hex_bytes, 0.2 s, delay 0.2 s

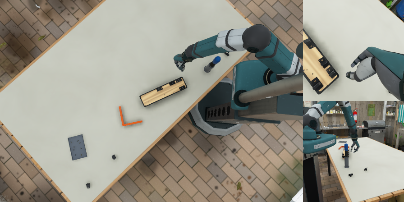R 189 1288 350, 21 87 -44, -57 48 67, 10, tips 15 29 125, 15 65 126, 7 43 74. Base. Camera 1386, 1 99 11, 100 -1 0

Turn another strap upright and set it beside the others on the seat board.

73F8377E08628B69AFE50800800800800800800800800800800800800
